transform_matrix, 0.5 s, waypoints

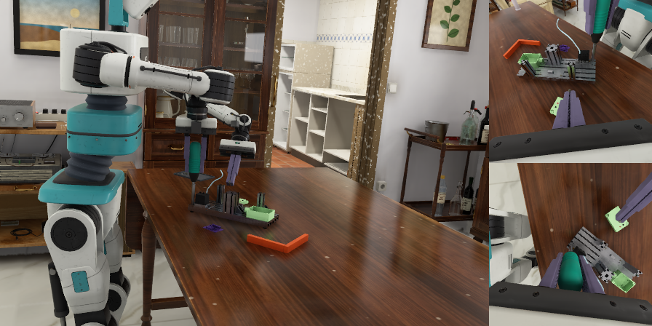R 306 94 909, 1 0 -100, 100 0 1, 37. L 434 218 839, -18 -68 -71, -97 26 0, 2. Base. Camera 319 -1539 1292, 9 97 -21, 99 -8 7
right matrix: 0.003 1.000 0.005 0.306 1.000 -0.003 0.002 0.094 0.002 0.005 -1.000 0.909; gripper: 0.037
left matrix: -0.184 -0.967 -0.178 0.434 -0.686 0.257 -0.681 0.218 0.704 -0.003 -0.710 0.839; gripper: 0.002
base: 0.000 0.000 0.000

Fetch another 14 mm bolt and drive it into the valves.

right matrix: 0.029 1.000 -0.008 0.306 0.999 -0.029 0.015 0.095 0.015 -0.009 -1.000 0.931; gripper: 0.000
left matrix: -0.184 -0.967 -0.179 0.435 -0.685 0.257 -0.682 0.218 0.705 -0.003 -0.710 0.839; gripper: 0.000
